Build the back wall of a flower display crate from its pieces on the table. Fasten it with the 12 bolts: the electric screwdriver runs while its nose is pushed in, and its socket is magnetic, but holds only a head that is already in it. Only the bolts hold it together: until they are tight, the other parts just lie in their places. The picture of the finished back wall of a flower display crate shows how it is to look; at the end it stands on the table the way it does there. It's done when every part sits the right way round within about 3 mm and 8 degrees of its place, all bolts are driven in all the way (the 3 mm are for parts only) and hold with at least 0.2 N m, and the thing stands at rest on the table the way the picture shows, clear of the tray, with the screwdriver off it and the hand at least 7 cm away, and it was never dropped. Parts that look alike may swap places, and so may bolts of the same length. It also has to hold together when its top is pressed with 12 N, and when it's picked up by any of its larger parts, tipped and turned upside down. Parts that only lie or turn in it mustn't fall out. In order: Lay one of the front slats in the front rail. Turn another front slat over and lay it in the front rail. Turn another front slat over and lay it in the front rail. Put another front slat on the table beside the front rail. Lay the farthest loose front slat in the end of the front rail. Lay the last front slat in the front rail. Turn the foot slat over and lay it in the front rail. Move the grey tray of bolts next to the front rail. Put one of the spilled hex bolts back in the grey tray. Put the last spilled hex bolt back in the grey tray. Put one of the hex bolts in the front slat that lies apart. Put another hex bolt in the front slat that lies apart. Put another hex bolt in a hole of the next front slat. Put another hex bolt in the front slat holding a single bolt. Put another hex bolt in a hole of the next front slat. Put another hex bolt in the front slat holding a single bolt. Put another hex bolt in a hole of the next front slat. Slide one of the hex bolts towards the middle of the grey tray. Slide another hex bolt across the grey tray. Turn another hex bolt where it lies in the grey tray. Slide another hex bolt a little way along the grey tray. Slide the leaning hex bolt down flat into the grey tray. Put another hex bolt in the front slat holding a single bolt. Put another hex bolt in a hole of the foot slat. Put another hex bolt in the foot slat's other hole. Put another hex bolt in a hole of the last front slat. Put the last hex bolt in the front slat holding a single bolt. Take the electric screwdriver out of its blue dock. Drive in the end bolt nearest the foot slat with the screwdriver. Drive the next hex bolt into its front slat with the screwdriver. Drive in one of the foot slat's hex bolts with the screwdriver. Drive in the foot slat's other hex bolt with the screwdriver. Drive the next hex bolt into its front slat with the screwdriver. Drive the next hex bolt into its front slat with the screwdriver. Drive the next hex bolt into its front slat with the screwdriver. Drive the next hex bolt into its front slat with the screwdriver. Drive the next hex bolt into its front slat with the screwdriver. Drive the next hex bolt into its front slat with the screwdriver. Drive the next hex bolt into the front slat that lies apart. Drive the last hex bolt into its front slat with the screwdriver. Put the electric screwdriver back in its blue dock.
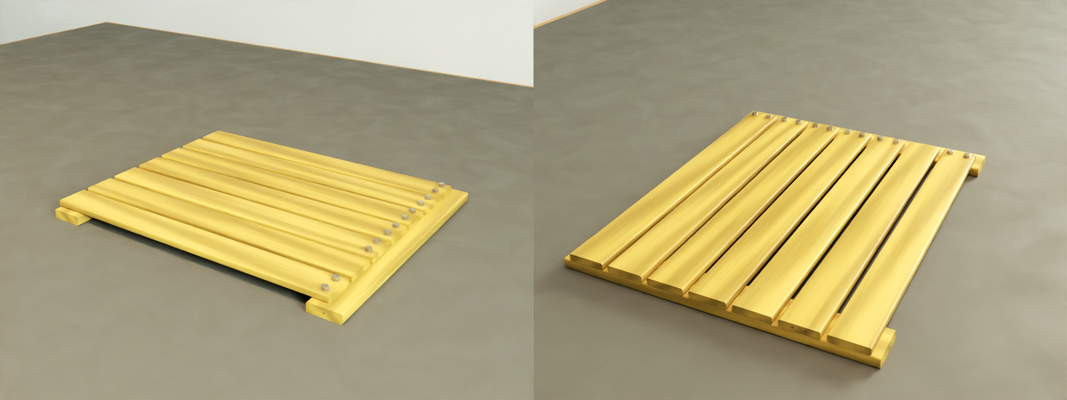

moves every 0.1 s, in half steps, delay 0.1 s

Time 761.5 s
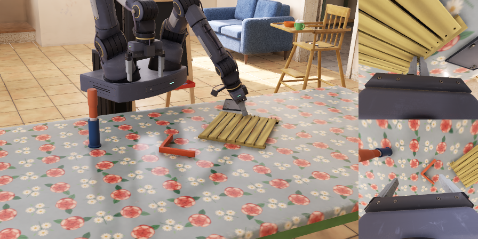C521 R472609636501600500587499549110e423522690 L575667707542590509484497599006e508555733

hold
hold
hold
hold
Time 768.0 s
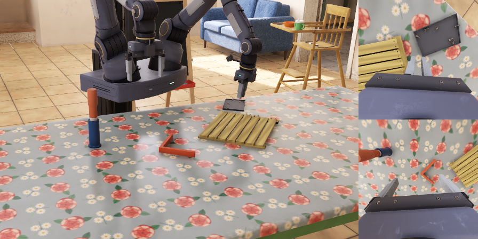C521 R473609636501600500587499549110e423522690 L571654729486598514564498577016e545541766

L498508560533556529500
L499508562535556526500
L503510564539556521500
L508512563538554516500
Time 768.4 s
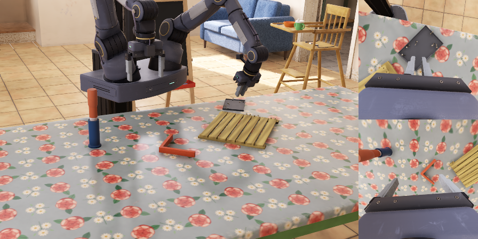C521 R473609636501600500587500549110e423522690 L571656741479587544589499545016e551550763

L511514563541554512500
L513516559541552508500
L514518555538548503500
L511520543529538501500
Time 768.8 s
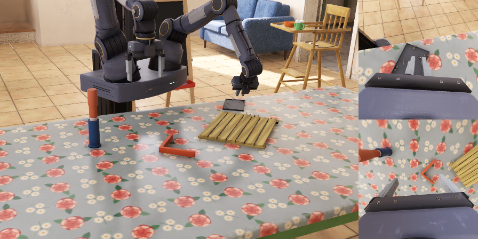C521 R473609636501600500587500549110e423522690 L574659754495569573600500508016e550558754

L508522533522528501500
L505524521513518499500
L503520512507508498500
L501516506
